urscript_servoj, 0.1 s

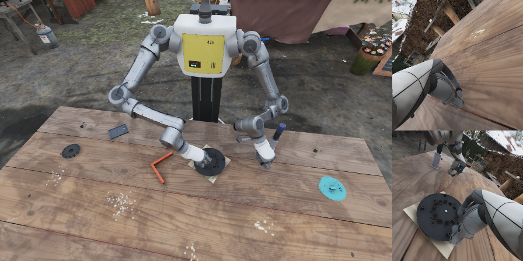R joints 58 33 -68 98 77 -47 -7, 588 57 54, -10 11 -99, 21 97 9, 18, tips 16 27 122, 17 75 124, 7 47 80, -11 44 71. L joints 13 37 -29 117 -2 -104 69, 546 370 37, -5 15 -99, -78 -62 -5, 2, tips 17 -38 123, 19 -64 124, 7 -49 68, -12 -47 60. Torso joints 699. Base. Camera 1037 129 870, -62 -12 -78, -17 99 -2
servoj([1.0209, 0.5751, -1.1906, 1.7191, 1.3484, -0.8228, -0.1222]) # right
rq_move(211) # right
set_thumb([0.016, 0.027, 0.122]) # right
set_index([0.017, 0.075, 0.124]) # right
set_middle([0.007, 0.047, 0.080]) # right
set_ring([-0.011, 0.044, 0.071]) # right
servoj([0.2343, 0.6435, -0.5019, 2.0454, -0.0290, -1.8103, 1.1971]) # left
rq_move(249) # left
set_thumb([0.017, -0.038, 0.123]) # left
set_index([0.019, -0.064, 0.124]) # left
set_middle([0.007, -0.049, 0.068]) # left
set_ring([-0.012, -0.047, 0.060]) # left
set_torso([0.699])
set_base([0.000, 0.000, 0.0000])

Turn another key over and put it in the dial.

rq_move(212) # right
set_thumb([0.016, 0.026, 0.122]) # right
set_index([0.017, 0.074, 0.124]) # right
servoj([0.2404, 0.6849, -0.5582, 2.0751, -0.0127, -1.7917, 1.0987]) # left
rq_move(255) # left
set_thumb([0.018, -0.046, 0.120]) # left
set_index([0.020, -0.056, 0.120]) # left
set_middle([0.007, -0.048, 0.068]) # left
set_ring([-0.011, -0.046, 0.061]) # left
set_base([0.000, 0.000, -0.0001])
